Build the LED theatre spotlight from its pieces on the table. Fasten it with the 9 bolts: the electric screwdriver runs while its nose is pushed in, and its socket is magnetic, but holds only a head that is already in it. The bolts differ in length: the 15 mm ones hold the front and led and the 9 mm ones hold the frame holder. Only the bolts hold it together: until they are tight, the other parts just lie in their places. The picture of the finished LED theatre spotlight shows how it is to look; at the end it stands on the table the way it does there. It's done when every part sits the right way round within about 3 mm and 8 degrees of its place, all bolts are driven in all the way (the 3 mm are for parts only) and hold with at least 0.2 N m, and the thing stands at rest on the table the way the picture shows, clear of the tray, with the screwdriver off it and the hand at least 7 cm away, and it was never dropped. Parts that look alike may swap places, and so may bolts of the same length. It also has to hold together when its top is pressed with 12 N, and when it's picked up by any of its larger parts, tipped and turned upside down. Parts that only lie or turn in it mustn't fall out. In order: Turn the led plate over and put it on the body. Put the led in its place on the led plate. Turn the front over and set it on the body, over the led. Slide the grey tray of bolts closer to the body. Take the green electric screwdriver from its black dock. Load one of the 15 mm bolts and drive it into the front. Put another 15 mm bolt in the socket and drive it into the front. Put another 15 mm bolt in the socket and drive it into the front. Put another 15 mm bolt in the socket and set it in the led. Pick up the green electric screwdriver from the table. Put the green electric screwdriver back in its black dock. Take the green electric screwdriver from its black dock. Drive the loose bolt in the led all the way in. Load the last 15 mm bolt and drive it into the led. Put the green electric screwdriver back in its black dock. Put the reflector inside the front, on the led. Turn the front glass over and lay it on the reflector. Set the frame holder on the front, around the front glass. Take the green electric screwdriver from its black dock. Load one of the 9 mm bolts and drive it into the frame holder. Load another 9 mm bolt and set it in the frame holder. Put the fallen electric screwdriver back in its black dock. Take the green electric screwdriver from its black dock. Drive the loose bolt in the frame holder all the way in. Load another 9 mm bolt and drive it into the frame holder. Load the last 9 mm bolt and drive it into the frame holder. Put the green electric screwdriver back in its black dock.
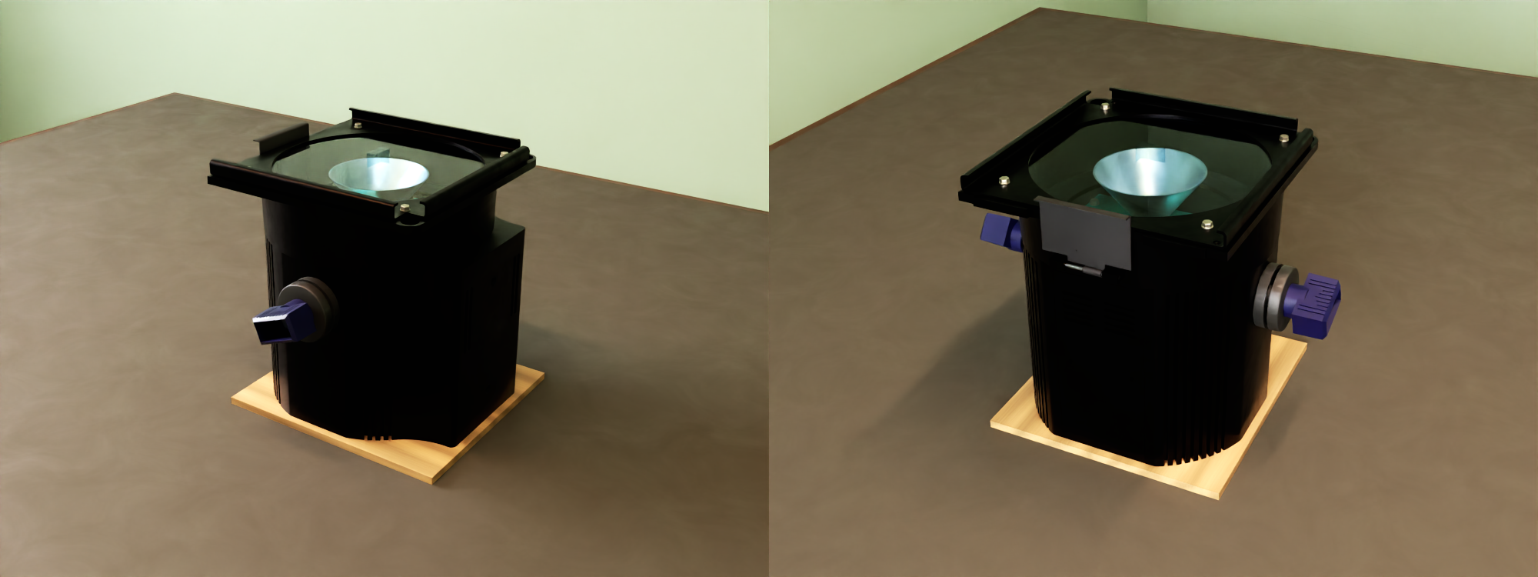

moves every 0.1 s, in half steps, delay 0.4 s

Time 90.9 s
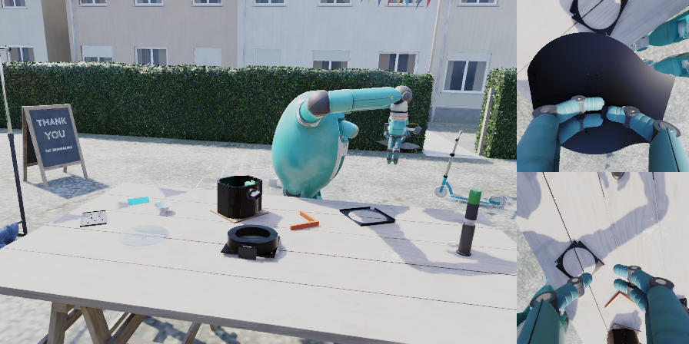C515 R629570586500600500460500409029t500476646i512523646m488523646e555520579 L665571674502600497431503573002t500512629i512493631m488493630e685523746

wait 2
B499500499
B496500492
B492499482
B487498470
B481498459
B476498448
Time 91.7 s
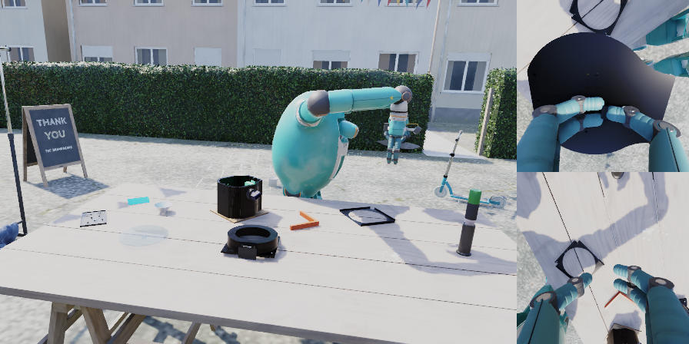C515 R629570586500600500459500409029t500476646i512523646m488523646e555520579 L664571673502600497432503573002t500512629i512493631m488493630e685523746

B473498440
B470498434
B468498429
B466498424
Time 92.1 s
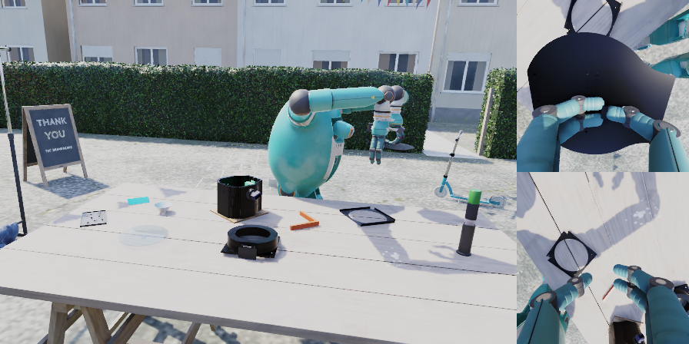C515 R609570583500600500450500413029t500476646i512523646m488523646e538520584 L654571667502600497440503580002t500512629i512493631m488493630e682523739

L499498502 B465498422
B465498422
B466498425
B467498428
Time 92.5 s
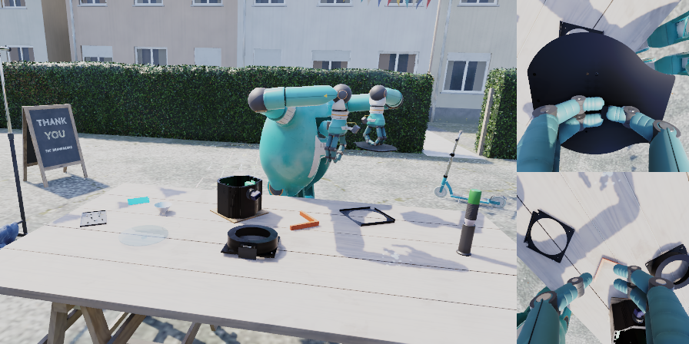C515 R569570585500600500433500425029t500476646i512523646m488523646e501520599 L630571658501600497457503590002t500512629i512493631m488493630e673523722

B469498433
B472498439
B476498447
B481499457
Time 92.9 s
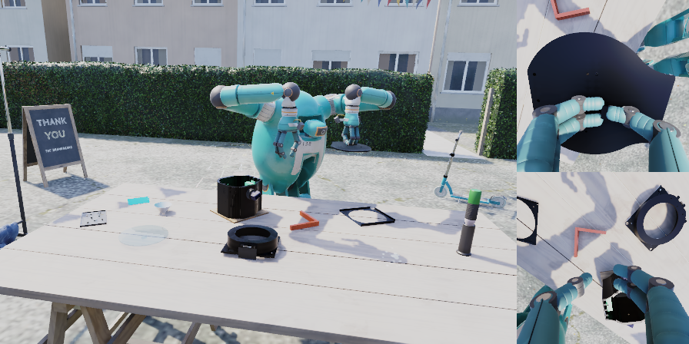C515 R524570597500600500418501443029t500476646i512523646m488523646e462520626 L600571653500600497479503598002t500512629i512493631m488493630e658523706

B486499468
B491499479
B496499490
B501499493
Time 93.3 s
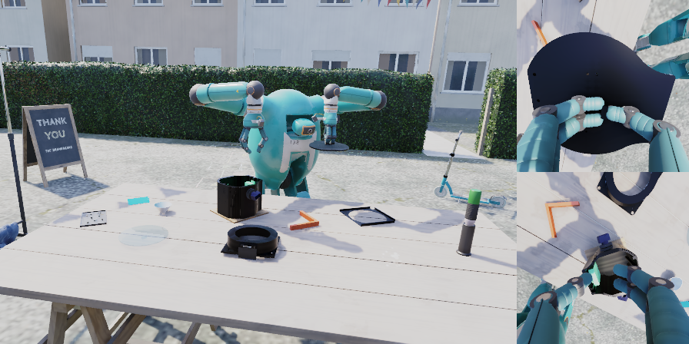C515 R493570613501600500409501458029t500476646i512523646m488523646e436520654 L578571655500600497497503600002t500512629i512493631m488493630e643523696

B505499487
B508497475
B511495464
B514494453
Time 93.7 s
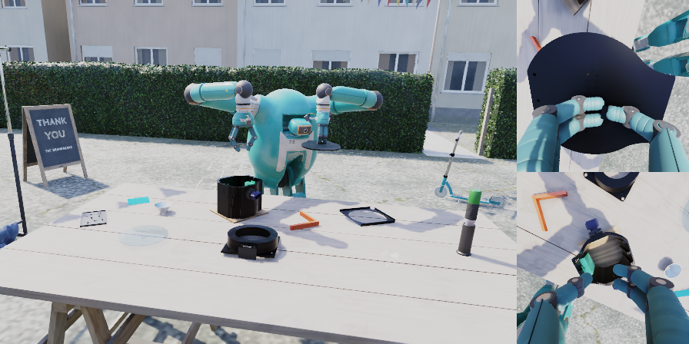C515 R485570619500600500407500463029t500476646i512523646m488523646e428520666 L572571656500600497503503600002t500512629i512493631m488493630e638523693

B517493444
B520492437
B522491431
B523490426
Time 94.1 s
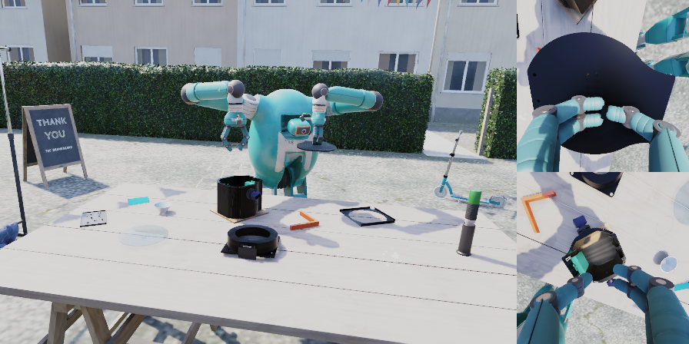C515 R474570619500600500404500472029t500476646i512523646m488523646e423520670 L564571649499600497511503599002t500512629i512493631m488493630e634523683

B524490423
B524490422
B524490422
B523490425
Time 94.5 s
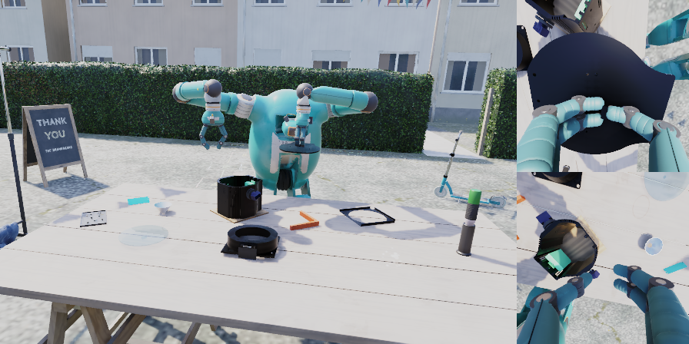C515 R450570625500600500400500491029t500476646i512523646m488523646e410520684 L544571637499600497530503595002t500512629i512493631m488493630e620523657

B522490429
B520491435
B518493442
B515494450
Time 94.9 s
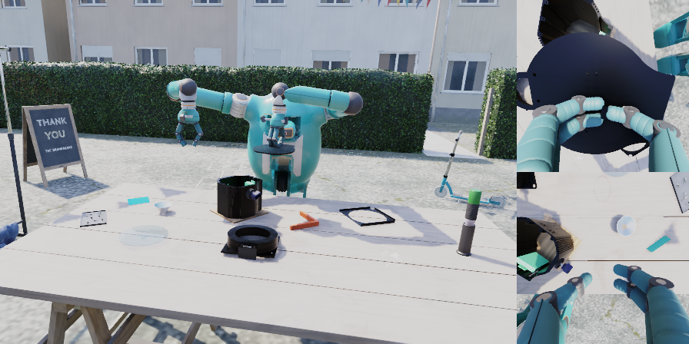C515 R423570638500600500401500515029t500476646i512523646m488523646e398520705 L517571627498600497552503585002t500512629i512493631m488493630e596523630

B513495459
B510496470
B506498481
hold
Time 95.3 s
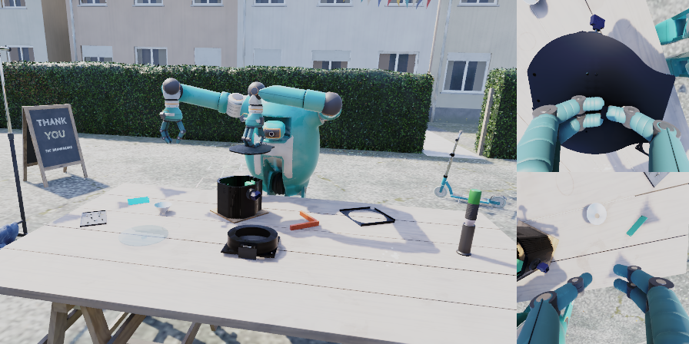C515 R404570653501600500406501533029t500476646i512523646m488523646e392520725 L494571625498600498567503574002t500512629i512493631m488493630e571523611

hold
hold
hold
hold
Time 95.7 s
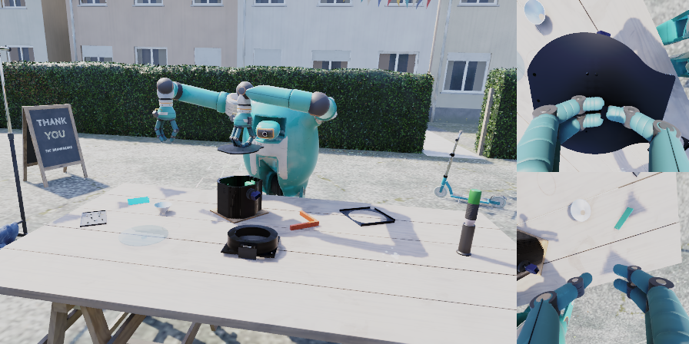C515 R396570660501600500409501541029t500476646i512523646m488523646e391520735 L484571625498600498573503568002t500512629i512493631m488493630e557523604

hold
hold
hold
hold
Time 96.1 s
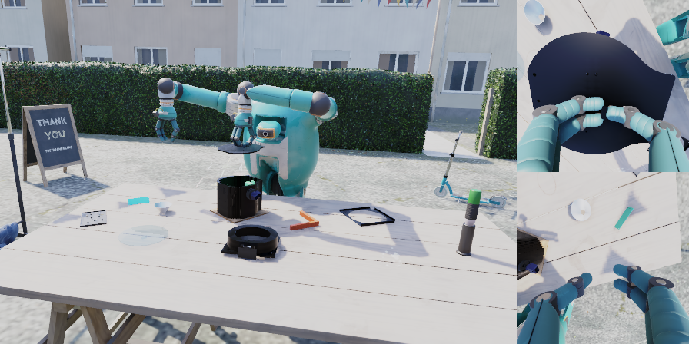C515 R397570660500600500409500541029t500476646i512523646m488523646e391520735 L485571625497600498573503568002t500512629i512493631m488493630e557523604

Lt500488494
hold
hold
Lt500488493
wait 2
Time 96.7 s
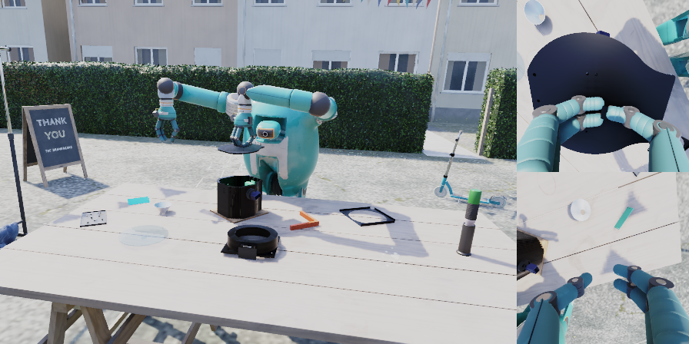C515 R397570660500600500409500541029t500476646i512523646m488523646e391520735 L485571625497600498573503568002t500512629i512493631m488493630e557523604

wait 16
Lm500511493
hold
hold
hold
hold
hold
hold
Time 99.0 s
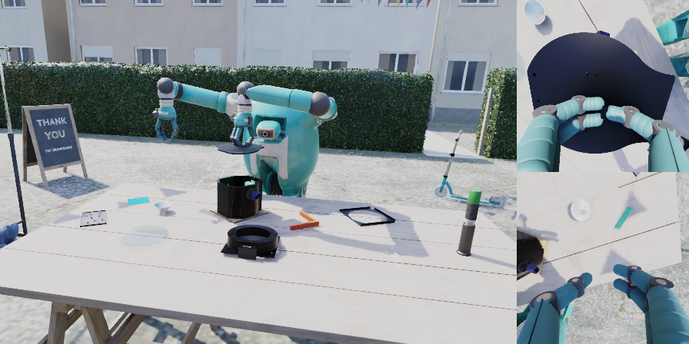C515 R397570660500600500409500541029t500476646i512523646m488523646e391520735 L485571625497600498573503568002t500512630i512493631m488493631e557523604

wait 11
L500504500
L499522502
L499548504499502502500
L498578506498502503500
L499596509498502503500
L497602508498502503500
L498588506
L499562502
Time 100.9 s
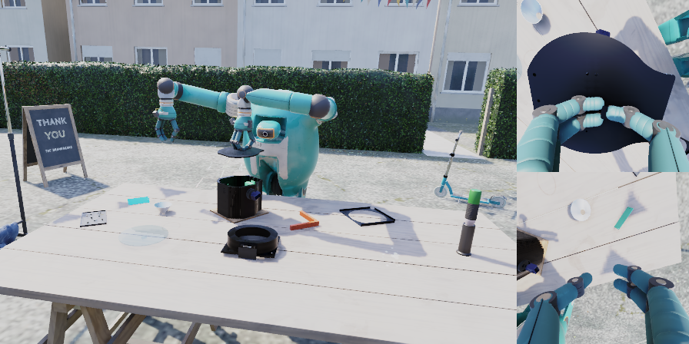C515 R397570660500600500409500541029t500476646i512523646m488523646e391520735 L485575625497600498573503568002t500512630i512493631m488493631e557526604

L499534502
L500514500
hold
hold
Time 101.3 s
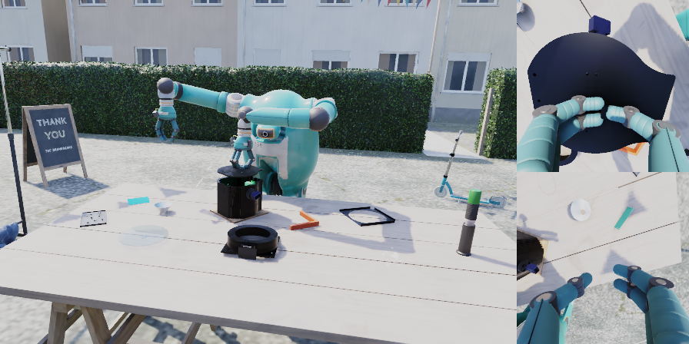C515 R397570660500600500409500541029t500476646i512523646m488523646e391520735 L484598626495600496574506567002t500512630i512493631m488493631e557538603

hold
hold
hold
hold
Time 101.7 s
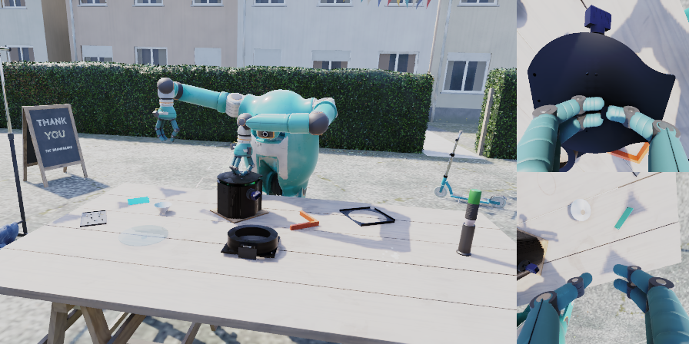C515 R397570660500600500409500541029t500476646i512523646m488523646e391520735 L484603627495600496574506567002t500512630i512493631m488493631e557541604

hold
hold
hold
Lm500511492
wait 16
Lt500488492
hold
hold
hold
hold
hold
hold
hold
hold
L500502500499502502500
L500510503496502502500
L502514501
L502512501
L500510500
L500508500
L502504501
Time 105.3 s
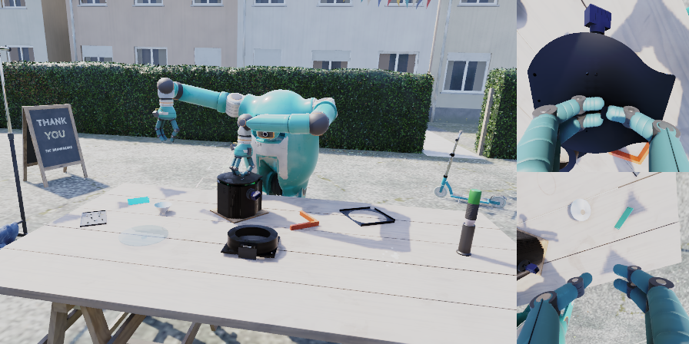C515 R397570660500600500409500541029t500476646i512523646m488523646e391520735 L484604627494600495574507566002t500512630i512493631m488493631e557541604

Lt500487493i500514492m500511493
Lt500487492i500514493m500504499
hold
Lt500487491i500515492
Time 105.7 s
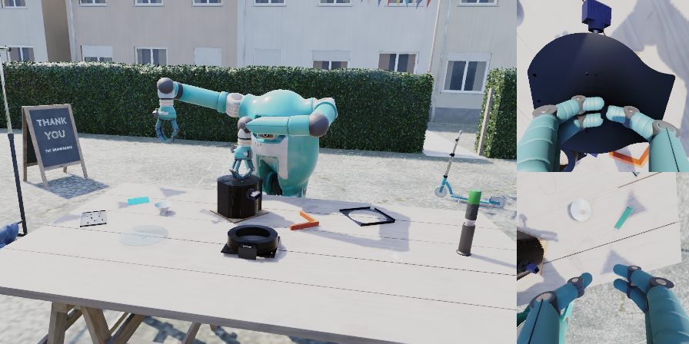C515 R397570660500600500409500541029t500476646i512523646m488523646e391520735 L484606626494600495574508566001t500512629i512493630m488494630e557542604

Lt500487491i500516491m500504498
hold
hold
hold
Lm500504498
hold
hold
Lt500486491
hold
hold
L499504502i500517490
hold
hold
hold
hold
hold
hold
hold
hold
Li500517489
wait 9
L499506502t500489492i500514491
Lt500496497i500506497m500501499
Lt500501500i500499500m500499500
Lt500502500i500498500m500498500
